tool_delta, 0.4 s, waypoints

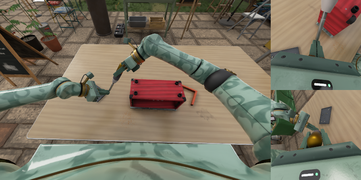R -92 346 330, -76 64 -12, 22 43 87, 34. L -171 464 283, 61 72 34, 49 0 -87, 1. Base. Head 0 57. Camera 590, 0 84 54, 100 0 0

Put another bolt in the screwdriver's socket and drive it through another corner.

R499499501511500471490 L501500500500500500499
